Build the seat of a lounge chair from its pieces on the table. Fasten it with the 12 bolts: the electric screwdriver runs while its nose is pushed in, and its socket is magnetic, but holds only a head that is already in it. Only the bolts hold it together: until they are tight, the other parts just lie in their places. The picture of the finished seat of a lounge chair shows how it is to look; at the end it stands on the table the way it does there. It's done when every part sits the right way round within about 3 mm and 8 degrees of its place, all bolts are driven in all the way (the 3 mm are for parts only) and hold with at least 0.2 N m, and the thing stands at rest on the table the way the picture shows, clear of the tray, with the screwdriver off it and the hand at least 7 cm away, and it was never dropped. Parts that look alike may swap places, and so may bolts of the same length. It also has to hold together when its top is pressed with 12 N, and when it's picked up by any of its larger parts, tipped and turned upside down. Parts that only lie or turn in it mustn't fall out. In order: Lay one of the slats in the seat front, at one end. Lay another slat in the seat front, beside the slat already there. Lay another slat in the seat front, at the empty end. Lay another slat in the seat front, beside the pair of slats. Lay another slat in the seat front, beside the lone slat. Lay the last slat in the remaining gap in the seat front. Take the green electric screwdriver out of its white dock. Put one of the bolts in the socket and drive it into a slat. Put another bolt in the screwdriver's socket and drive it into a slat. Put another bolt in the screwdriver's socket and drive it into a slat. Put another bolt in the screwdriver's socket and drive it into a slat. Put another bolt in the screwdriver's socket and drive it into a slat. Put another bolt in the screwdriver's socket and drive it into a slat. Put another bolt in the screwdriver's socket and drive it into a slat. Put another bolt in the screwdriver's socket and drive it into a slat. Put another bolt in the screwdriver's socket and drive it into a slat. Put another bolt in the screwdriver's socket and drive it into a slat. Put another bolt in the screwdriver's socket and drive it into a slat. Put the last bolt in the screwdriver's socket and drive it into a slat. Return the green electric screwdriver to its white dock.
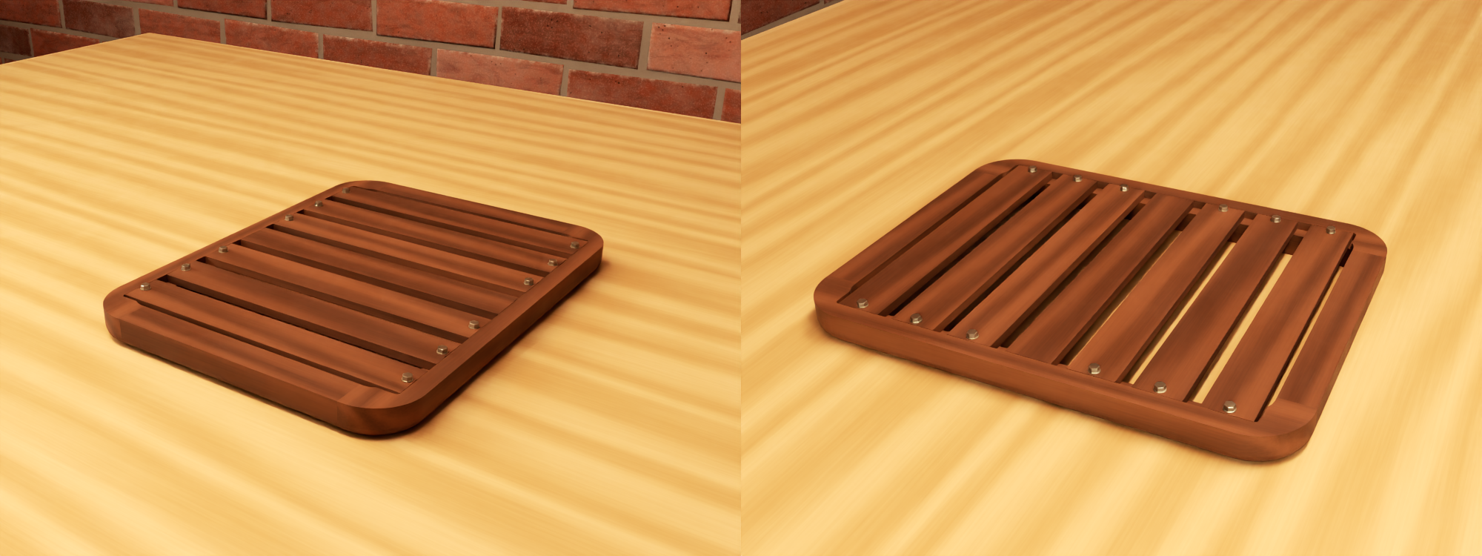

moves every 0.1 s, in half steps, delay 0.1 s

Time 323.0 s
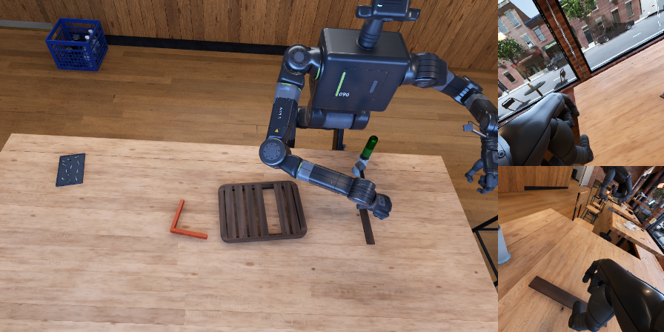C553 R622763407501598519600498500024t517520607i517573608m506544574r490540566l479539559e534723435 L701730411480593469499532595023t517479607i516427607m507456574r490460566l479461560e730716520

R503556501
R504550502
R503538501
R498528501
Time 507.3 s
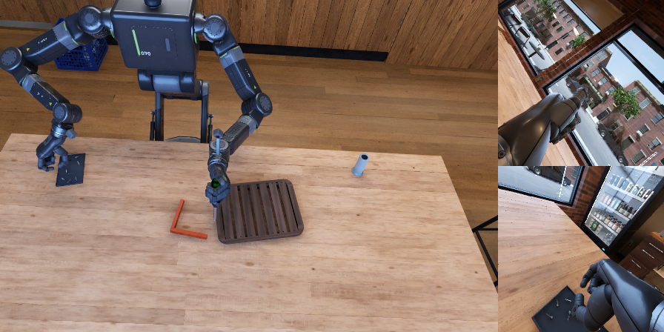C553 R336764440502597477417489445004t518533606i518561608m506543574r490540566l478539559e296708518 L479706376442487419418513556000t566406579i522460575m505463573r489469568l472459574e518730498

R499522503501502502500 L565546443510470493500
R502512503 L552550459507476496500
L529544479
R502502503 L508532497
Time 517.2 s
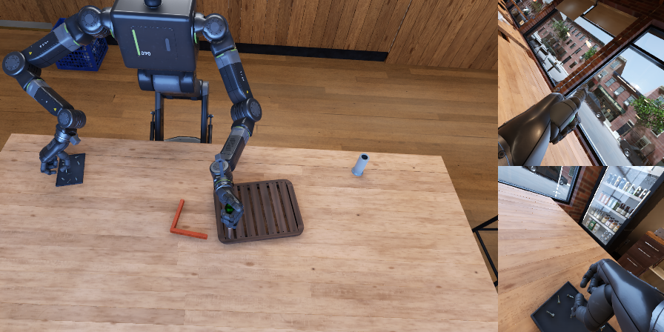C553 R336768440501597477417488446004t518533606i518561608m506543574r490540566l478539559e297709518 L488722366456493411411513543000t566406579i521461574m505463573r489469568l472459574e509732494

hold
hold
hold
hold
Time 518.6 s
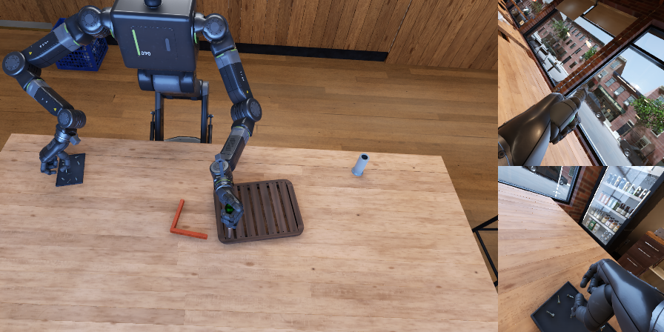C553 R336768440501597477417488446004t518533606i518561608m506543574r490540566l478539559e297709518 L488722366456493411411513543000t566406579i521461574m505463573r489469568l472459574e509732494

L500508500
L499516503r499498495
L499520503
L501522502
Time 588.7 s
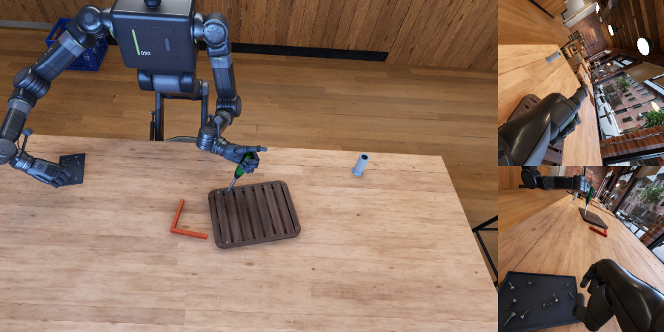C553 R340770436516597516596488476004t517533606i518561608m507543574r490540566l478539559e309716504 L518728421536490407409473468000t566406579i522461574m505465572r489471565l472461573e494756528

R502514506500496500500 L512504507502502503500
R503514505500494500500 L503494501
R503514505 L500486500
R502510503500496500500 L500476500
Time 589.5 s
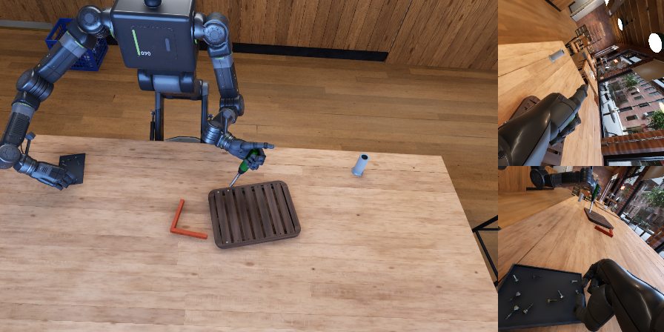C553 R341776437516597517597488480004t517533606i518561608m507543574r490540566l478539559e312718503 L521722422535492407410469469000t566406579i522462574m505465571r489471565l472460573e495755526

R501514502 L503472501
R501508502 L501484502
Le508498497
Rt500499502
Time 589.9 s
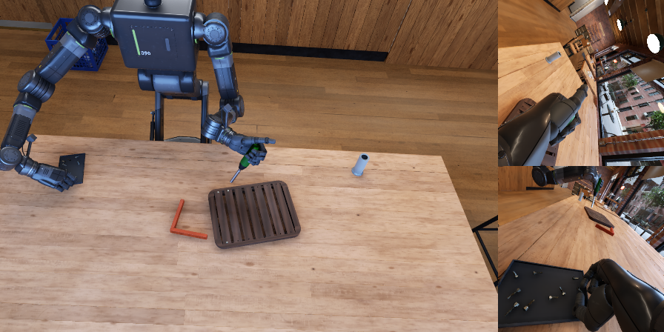C553 R340778437516597517597488480003t518534605i518561608m507543574r490540566l478539559e312719503 L521717422535492407410469469000t566406579i522462574m505465571r489471565l472460573e495755525

Rt499502502i500497500
Rt500501501i501498499 L502498499501500502500
R502508503t500503500i501496498m500500497r500500498l501500498
Rt500505498i501495497r500500497
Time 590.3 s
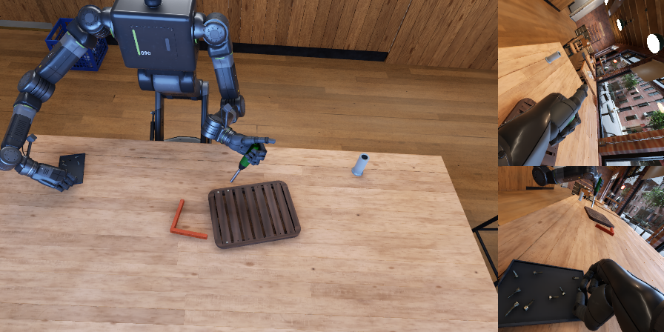C553 R340778437515597517597488480000t518536605i519559607m507543574r490540566l478539559e312719503 L521717422535492407410469469000t566406579i522462574m505465571r489471565l472460573e496754524

Rt500504499m500500497r500500497l501500497
R500498500i500497499m500500497r500500497
Rt500502500m500500497r500500497l500500498
Ri500498500m500500497r500500497l500500498
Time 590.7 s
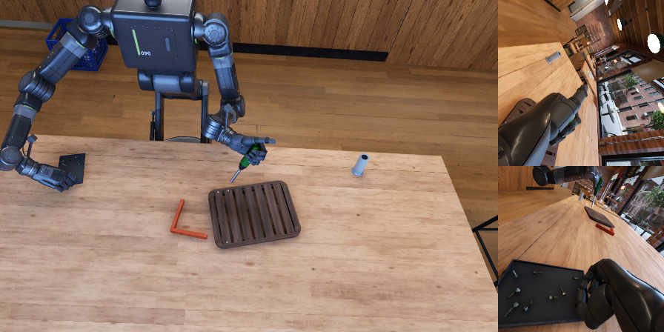C553 R340778437515597517597488480000t518540603i519554605m507543570r490540562l479539556e312719503 L521717422535492407410469469000t566406579i522462574m505465571r489471565l472460573e496754524

R501498502t500502500i500497500m500500497r500501497l500500498
Rt500503500m500500497r500501497l500501498
R501494502t500502500m500500497l500501498
Ri500498500r500501498l500501498
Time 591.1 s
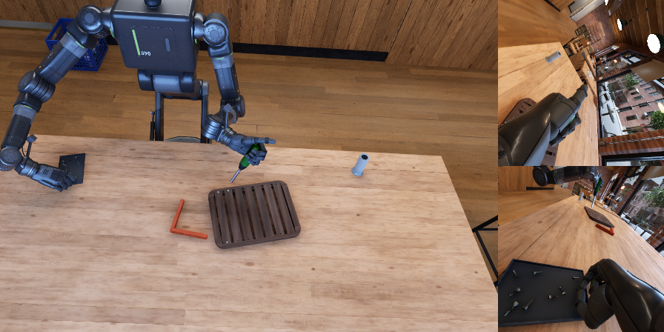C553 R340778437516597517597488480000t518541605i519554606m507543566r490541558l479540553e312719503 L521717422535492407410469469000t566406579i522462574m505465571r489471565l472460573e496754524

Rt500501500i500499500m500501499l500501499
R501502502t500498501i500502501m500501502r500501502l500500501
Rm500500505r500500504l500499504
Ri500501501m500500506r500499505l501499505
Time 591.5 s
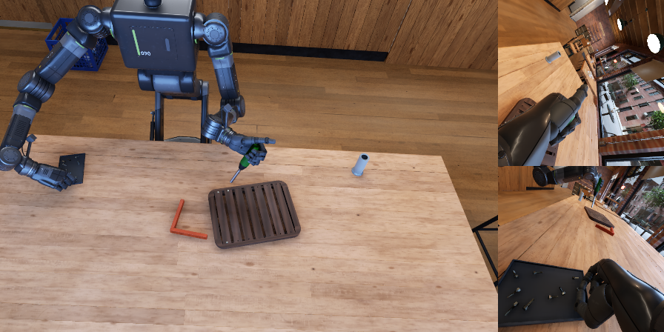C553 R340778437516597517597488480000t518540605i519555607m507544566r490542558l478541553e312719503 L521717422535492407410469469000t566406579i522462574m505465571r489471565l472460573e496754524

Rt499497501i499502500m499500505r500499504
Rr500499503l500499502
Rm500500502r500500502l500499502
hold
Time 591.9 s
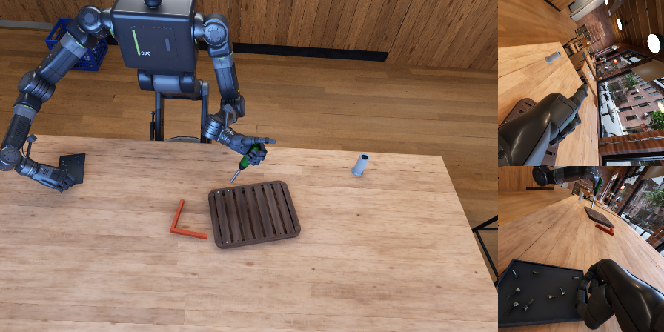C553 R341778437516597517597488480000t518539605i519557607m506544572r490540564l479539558e312719503 L521717422535492407410469469000t566406579i522462574m505465571r489471565l472460573e496754524

Rm500500501r500500501
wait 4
R499504503t500497502i500501501m500500501r500500501 L497496499498498504500
R499508503l500500501 L494494499496498508500
R501508502499498503500m500500502r500500501 L494494499
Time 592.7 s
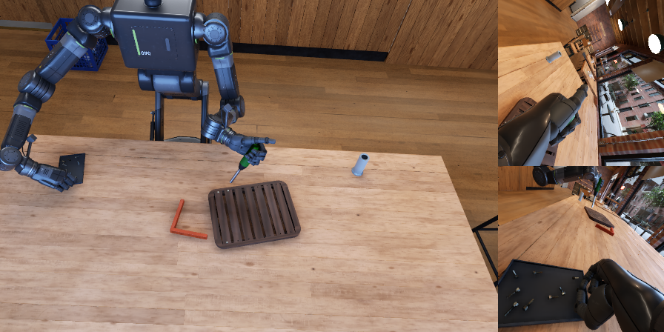C553 R340778437516597517597488480000t518539604i519557607m506544573r490540565l479539559e312719503 L520717422536491407411467469000t566406579i522462574m505465571r489471565l472460573e495754524

hold
R502508503
Rt499499502i500498501
Rt499502502i500496501
hold
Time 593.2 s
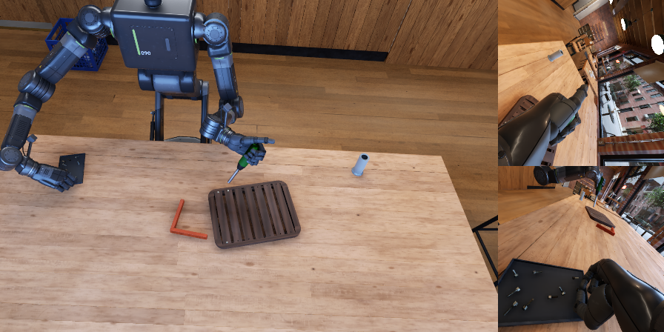C553 R341778437515598516598489481000t518539605i519556608m506544574r490540566l479539560e312719502 L520717422536491407411466469000t566406579i522462574m505465571r489471565l472460573e494754523

R499510503t499502502i500496500
R499510503t500498501i500499500
R499506503t500500499i500497498m500500499
R499500503t500502498i501495497m500500497r500500497l500500498
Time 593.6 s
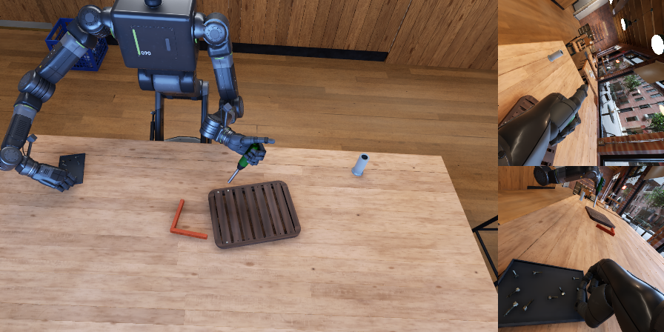C553 R341778437515598516598489481000t518540605i519554608m506543574r490540566l479539560e312719502 L520717422536491407411466469000t566406579i522462574m505465571r489471565l472460573e494754523

R501492504t500505498i501494497l501500497
R499486506t501505498m500500497r500500497
R501480504m500500497r500500497l501501497 L501496502
R501480502m500500497r500500497
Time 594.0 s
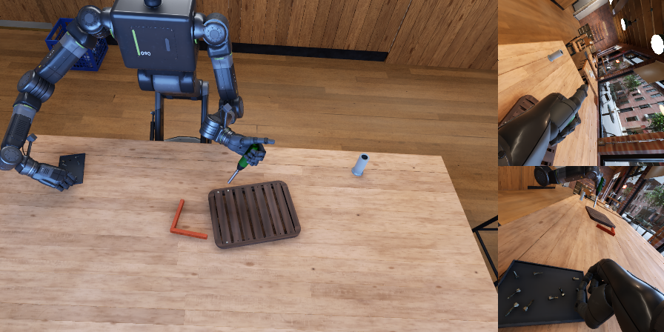C553 R341776437514598517598489481000t517540606i519553608m506544571r490540562l479539557e311718503 L520717421536491407411466469000t566406579i522462574m505465571r489471565l472460573e494754523

R501484502m500500497r500500497l500500498
Rm500500497r500500497l500500498
Rm500500497l500500498
Rm500500497r500501498l500501498
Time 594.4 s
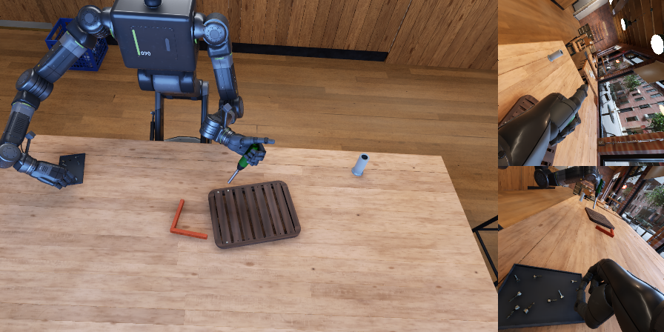C553 R341774437514598517598489481000t518540606i519553608m507544567r490540559l479540554e311718504 L520717421536491407411466469000t566406579i522462574m505465571r489471565l472460573e494754523

Rm500500497
Rt501506497m500501498r499501499l500501499
Rr499501499l500501499
Rm500501499
Rr500501499l500501499
Rr500501499
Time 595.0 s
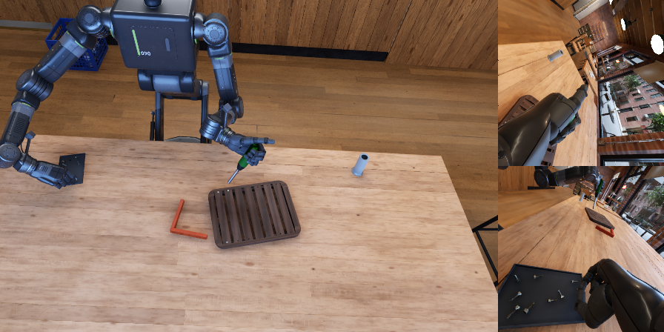C553 R341774437514598517598489481000t518540606i519553608m507545563r490543556l478542551e311718504 L520717421536491407411466469000t566406579i522462574m505465571r489471565l472460573e494754523

hold
hold
Rr500501500
hold
hold
Ri501496498
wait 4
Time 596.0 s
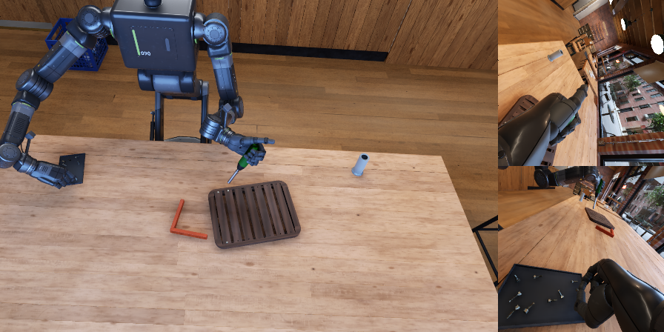C553 R341774437514598517598489481000t518540606i519553608m507545563r490543556l478542551e311718504 L520717421536491407411466469000t566406579i522462574m505465571r489471565l472460573e494754523

Rt501506496
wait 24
Rt502506496
hold
Ri500497499
hold
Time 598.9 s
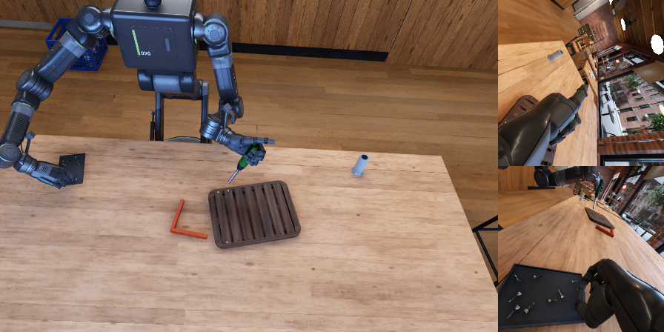C553 R341774437514598517598489481000t518540606i519553608m507545563r490543556l478542551e311718504 L520717421536491407411466469000t566406579i522462574m505465571r489471565l472460573e494754523

hold
Rt501507495
hold
hold
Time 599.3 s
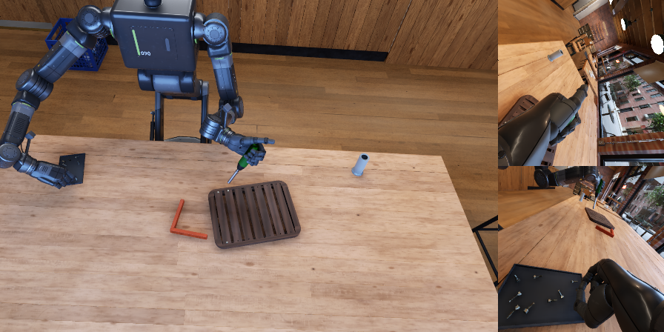C553 R341774437514598517598489481000t518540606i519553608m507545563r490543556l478542551e311718504 L520717421536491407411466469000t566406579i522462574m505465571r489471565l472460573e494754523

hold
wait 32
Rt500507495
hold
hold
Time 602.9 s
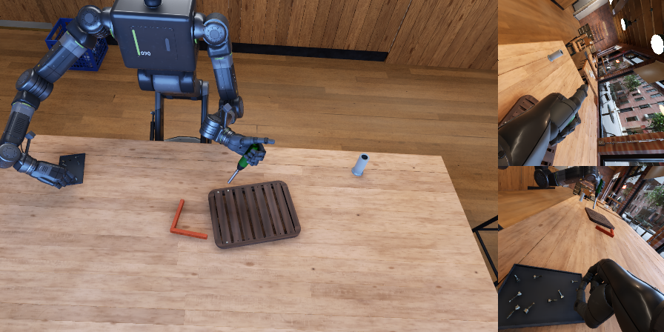C553 R341774437514598517598489481000t518540606i519553608m507545563r490543556l478542551e311718504 L520717421536491407411466469000t566406579i522462574m505465571r489471565l472460573e494754523

hold
Rt501507495
hold
hold
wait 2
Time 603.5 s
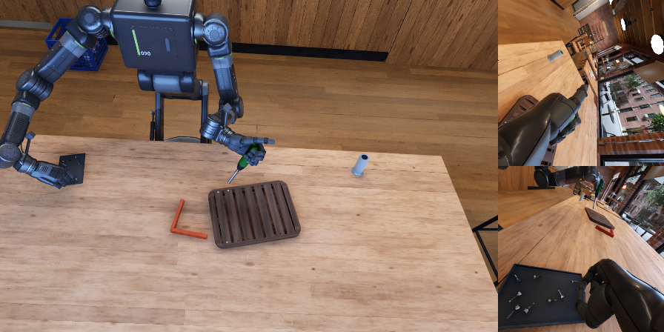C553 R341774437514598517598489481000t518541606i519553608m507545563r490543556l478542551e311718504 L520717421536491407411466469000t566406579i522462574m505465571r489471565l472460573e494754523

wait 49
R501494502 L499496503
R498476501 L487484506497508499500
R498452501502502499500 L469470511492516498500
R504430502508506495500 L443462518488528496500
R512418504516512492500 L422460523483538497500
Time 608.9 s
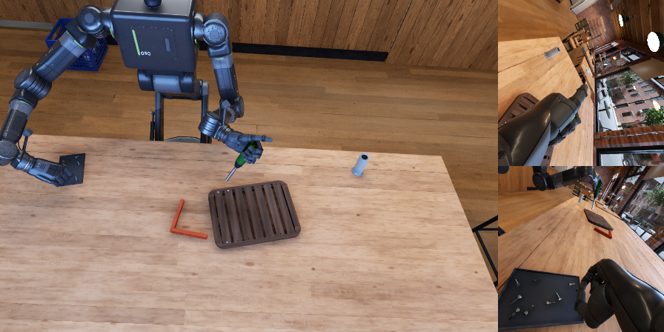C553 R341767437516597519597488479000t518541606i519553608m507545563r490543556l478542551e309716504 L514712423527486405408466479000t566406579i522462573m505465571r489471565l472460573e495755526

R517428503524514489500 L411462525482546495500
R521446503526516488500 L408466524480548494500e533500547
R523462502527516487500 L408466524481548493500
R523468502527516487500 L407466523480548494500
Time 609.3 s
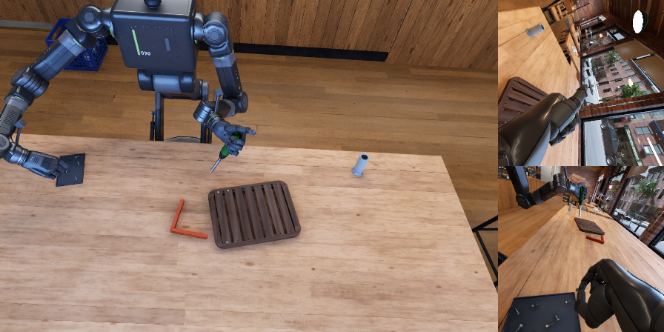C553 R345755438526591532593485467000t517541606i519553608m507545563r490543556l478542551e309713502 L494705428496473404406469513000t566406579i522462573m505465571r489471565l472460573e500756535

R519470504527516487500 L409464521480548494500
R518474505526516488500 L411468520481546493500
R516474506526516488500 L410466523481546493500
R518476505526516488500e499496498 L408464524480548494500
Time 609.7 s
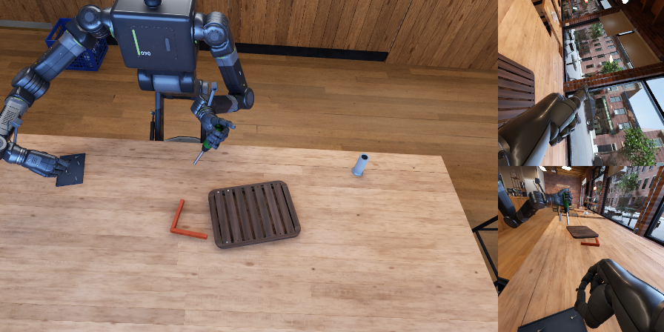C553 R349749439538581544588484454000t517541606i519553608m507545563r490543556l478542551e310714501 L474698433466461414414477545000t566406579i522462573m505465571r489471565l472460573e506754539

R518476505526516488500 L407460525478548493500
R519476507527516490500 L407460525480548492500r500497494
R519476507527516487500 L407460523480548492500
R519476507527516487500 L408460520481548493500
